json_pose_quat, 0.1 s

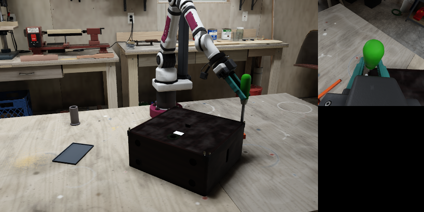R 472 153 241, 57 43 -70, 61 -79 1, 29. Camera 1333 -389 553, -91 24 -34, 26 97 0
{"arm": {"position": [0.472, 0.153, 0.241], "rotation": [0.122, -0.873, -0.296, -0.369], "gripper": 0.029}}

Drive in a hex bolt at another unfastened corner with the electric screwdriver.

{"arm": {"position": [0.471, 0.154, 0.239], "rotation": [0.123, -0.874, -0.297, -0.366], "gripper": 0.000}}
